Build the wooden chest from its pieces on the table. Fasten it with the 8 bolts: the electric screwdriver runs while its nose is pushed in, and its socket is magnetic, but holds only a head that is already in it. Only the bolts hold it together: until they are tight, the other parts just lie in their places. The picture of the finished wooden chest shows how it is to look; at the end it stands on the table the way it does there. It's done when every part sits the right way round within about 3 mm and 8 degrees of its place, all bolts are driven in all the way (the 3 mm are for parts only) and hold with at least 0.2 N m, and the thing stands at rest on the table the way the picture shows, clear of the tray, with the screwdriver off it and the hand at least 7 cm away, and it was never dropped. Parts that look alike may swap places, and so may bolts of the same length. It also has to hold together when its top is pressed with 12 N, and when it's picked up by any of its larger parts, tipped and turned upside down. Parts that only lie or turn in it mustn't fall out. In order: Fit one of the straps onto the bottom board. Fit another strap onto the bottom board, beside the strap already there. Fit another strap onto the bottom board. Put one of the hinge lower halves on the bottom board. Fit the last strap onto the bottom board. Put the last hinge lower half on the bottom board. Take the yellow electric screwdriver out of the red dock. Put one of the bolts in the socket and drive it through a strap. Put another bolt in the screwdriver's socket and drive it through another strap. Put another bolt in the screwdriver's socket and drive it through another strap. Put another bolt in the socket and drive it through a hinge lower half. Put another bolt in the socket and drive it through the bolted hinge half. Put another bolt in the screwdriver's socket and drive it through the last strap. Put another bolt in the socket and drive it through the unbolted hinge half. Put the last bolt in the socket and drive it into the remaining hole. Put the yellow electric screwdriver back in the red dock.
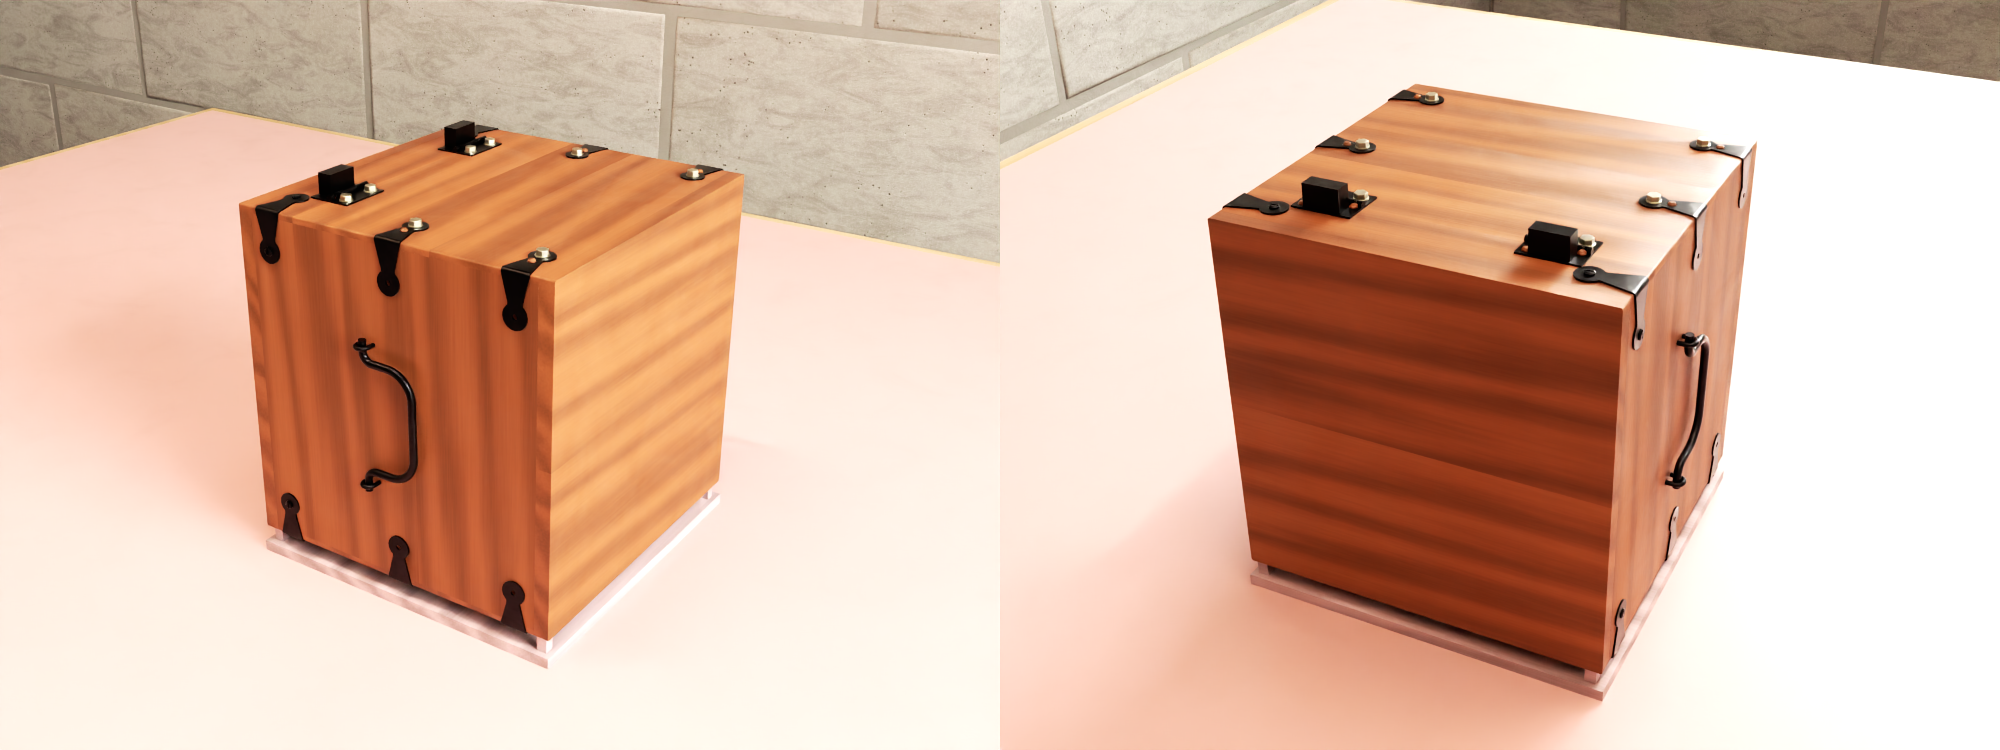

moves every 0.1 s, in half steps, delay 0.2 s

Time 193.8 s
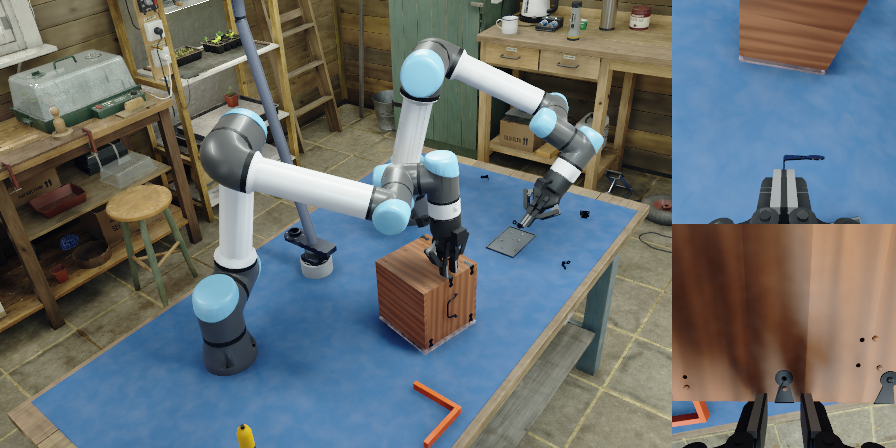C532 R548736562505600493580500559023 L610748626435570470441478578000

R500480507506502498506 L420450461495504524500
R500464520512506493500 L418452459495504524500
R501448537523512487495 L418450459495504524500
R503434556538516484500 L416450459497504525500
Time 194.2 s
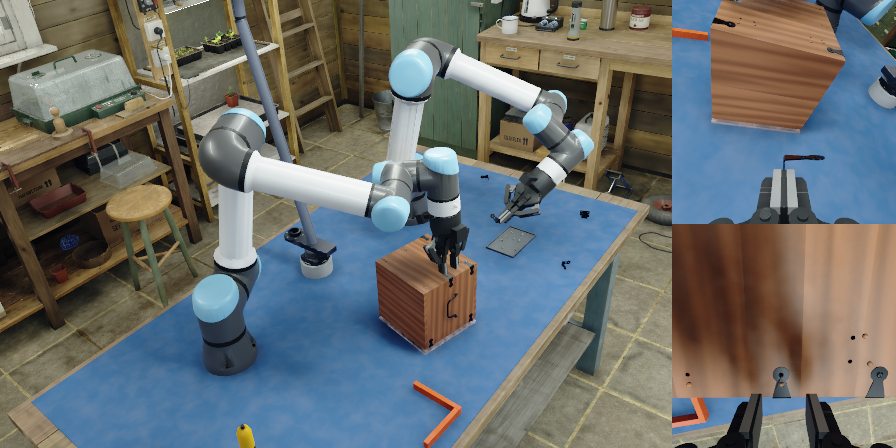C532 R548733563506600496581497558029 L592737617423557471448471580000

R506428571548520481500 L418452459497504525500
R508422580554522479500 L418452459494504525500
R505424579557522479500 L424452463495504524500
R504432570555518483500 L434458470496502521500
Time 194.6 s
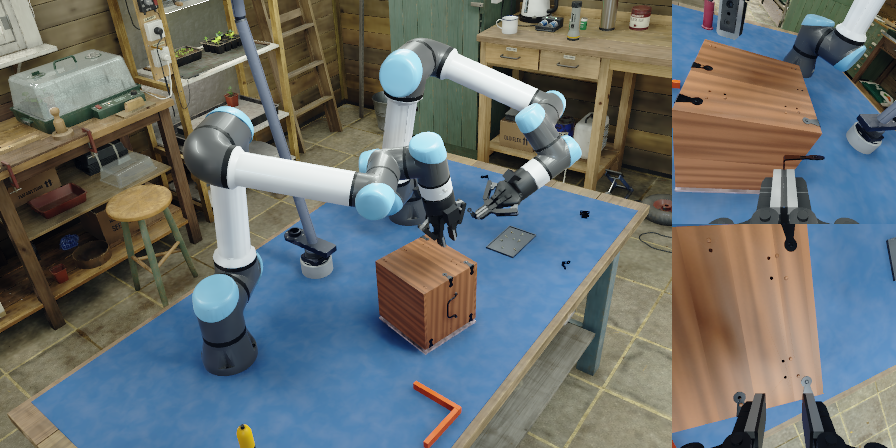C532 R549719576520596521586472543025 L574727608414543472456464582000

R505452556544514489500 L452470476497502515500
R507474542530510493500 L468480484499502511500
R509498528516504495500 L484490492
R511516521
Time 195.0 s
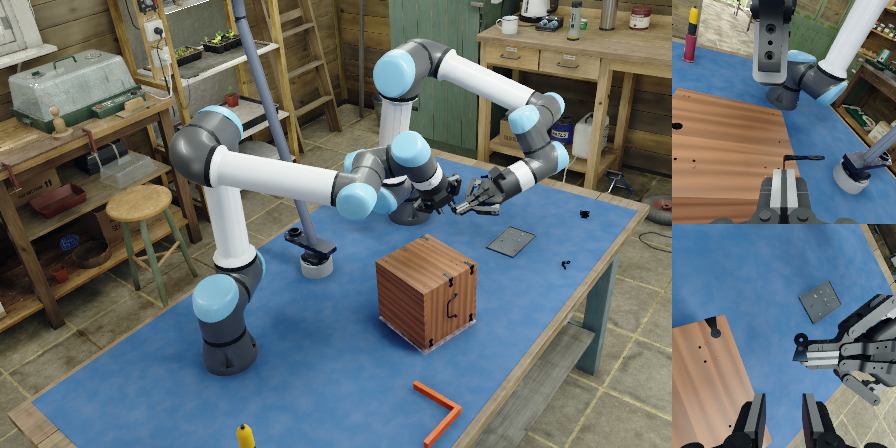C532 R550706590534581548586452518025 L561718602409531473462461584000

R512526519504500499500 L499500498
R512528519
R512526516
R510518510
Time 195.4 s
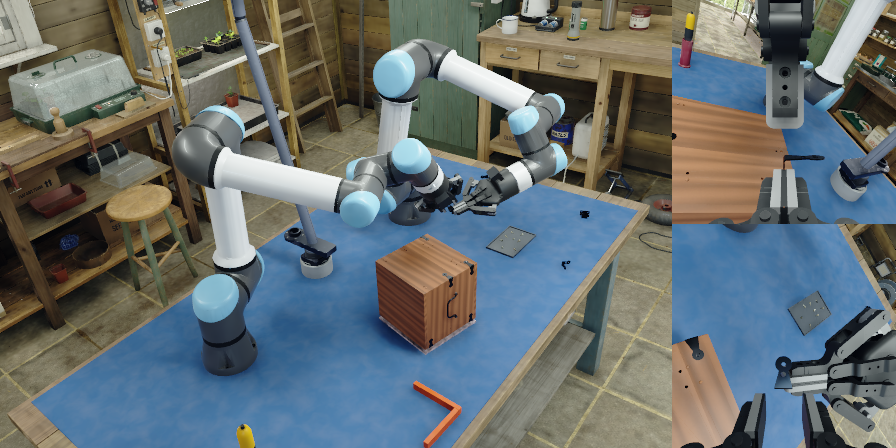C532 R552709595536578552586450515025 L559718602408529473463461584000

R505510506
hold
hold
hold
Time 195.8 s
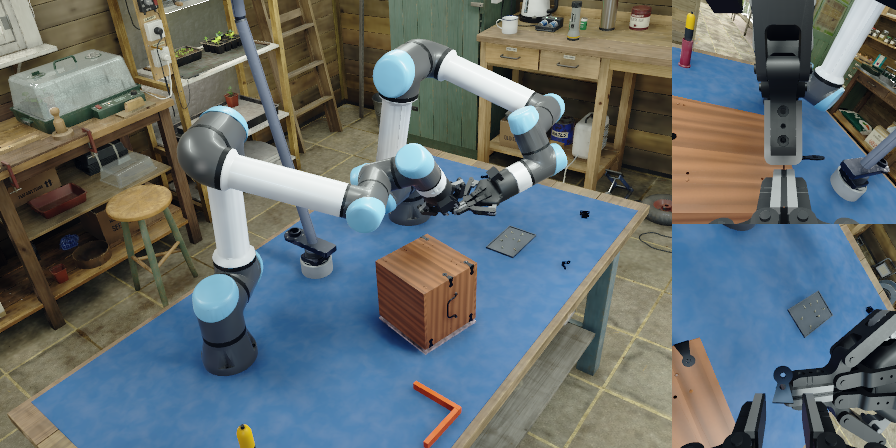C532 R554713597536577552585450515025 L559718602408529473463461584000

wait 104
R501502502
R501504502
R501504502
hold
R498502501
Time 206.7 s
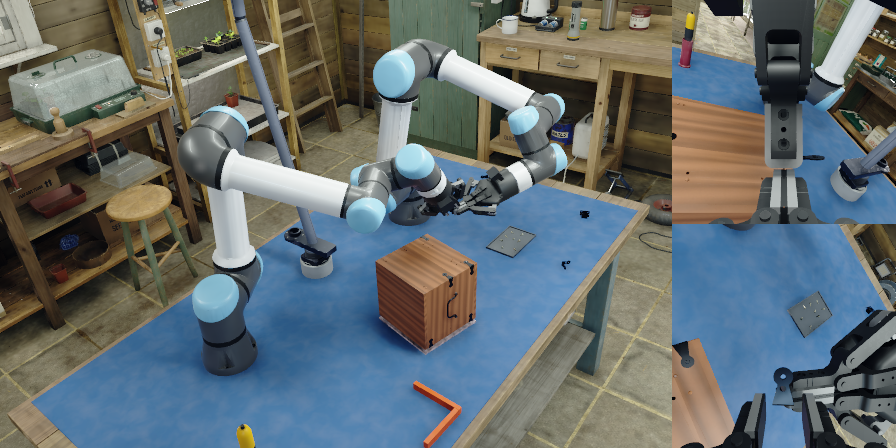C532 R554713597536577552585450515025 L559718602408529473463461584000

R498502501500500500486
hold
hold
R500500500
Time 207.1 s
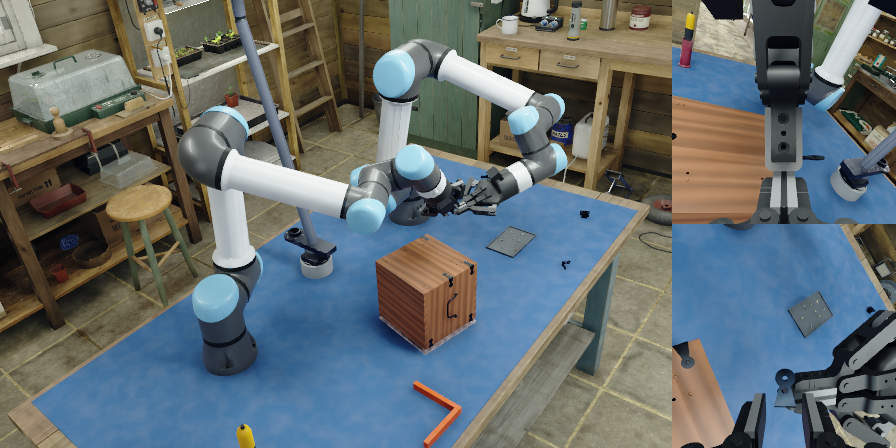C532 R554714597536577552585450515020 L559718602408529473463461584000

hold
R500500500500500500496
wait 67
L500500500498500501514
L500500500498500501507
hold
hold
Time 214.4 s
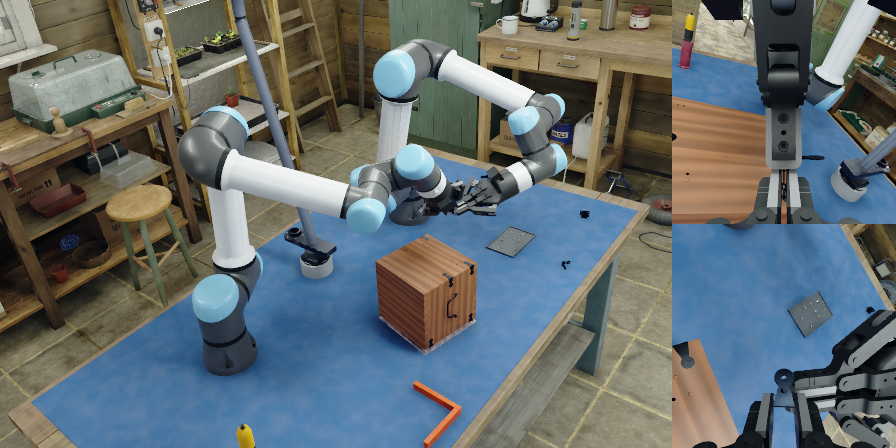C532 R554714597536577552585450515014 L559718602408529473463461584019

hold
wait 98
R499500498 L504498502
R496502498 L511496504
R490506490496500501500 L525492506502500499500
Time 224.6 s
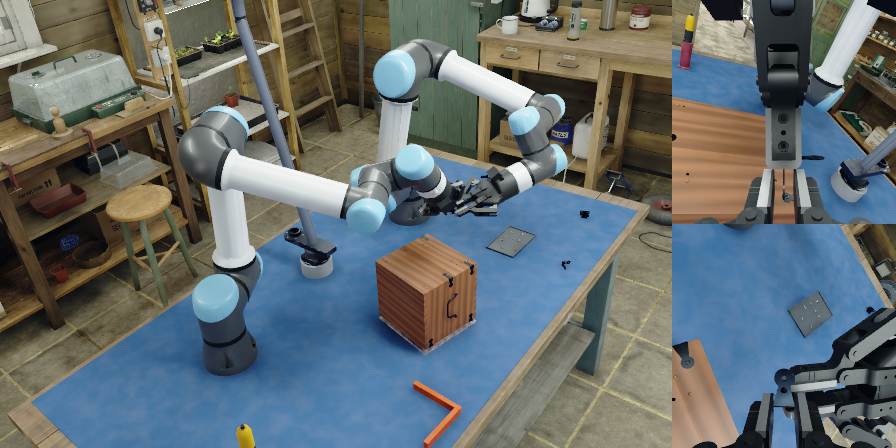C532 R554714597536577552585450515014 L559718602408529473463461584013

R483508481491498502500 L539490511500500497540
R476510463484494505500 L552500515500502493540
R473516442473492508500 L563514520499504486531
R470520422464488512500 L573532522499506476500
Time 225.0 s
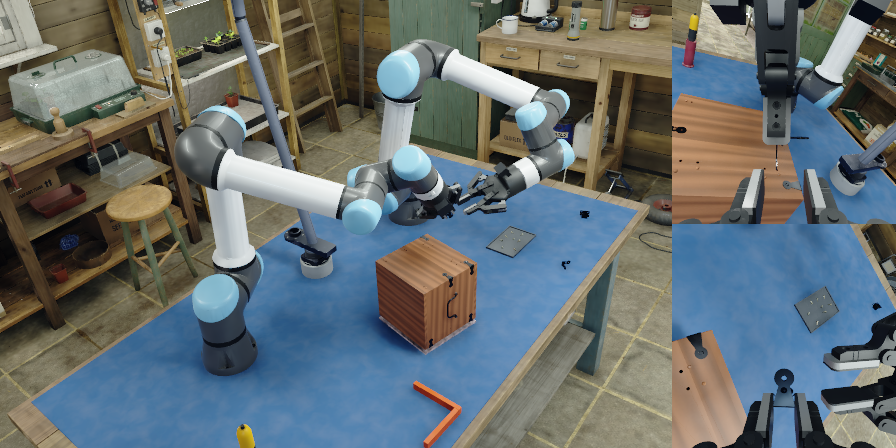C532 R551715594535580549586451518014 L566716604409530473462462584043

R469520408458486514500 L579550525498506468500
R467520402453484518500 L583562527498508461500
R468522399452482519500 L583568527498510458500
R469522400455482520500 L583570527500512457500
